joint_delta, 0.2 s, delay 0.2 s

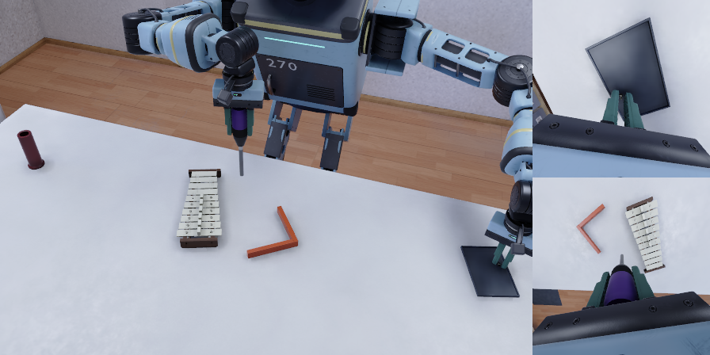R joints 130 18 -83 93 -81 98 -119, 493 -34 268, 5 1 -100, 26 -96 0, 37. L joints 122 73 -118 69 100 -67 155, 473 625 24, 0 0 -100, -31 -95 0, 11. Torso joints 382. Base. Camera 1372 341 965, -70 -25 -67, -33 94 0

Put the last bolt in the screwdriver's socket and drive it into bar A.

R501500501500501501500464 L485488502487507512497500
